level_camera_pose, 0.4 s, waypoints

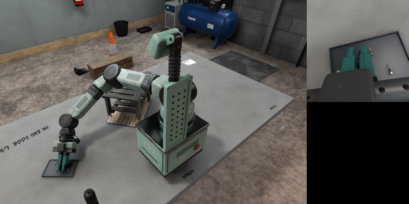R -453 863 605, -7 63 -77, -100 0 10, 11. Camera 1644, -1 61 79, 100 2 0
R387716401493563423400500510011

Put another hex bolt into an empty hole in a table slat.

R387715401493563423400500510000
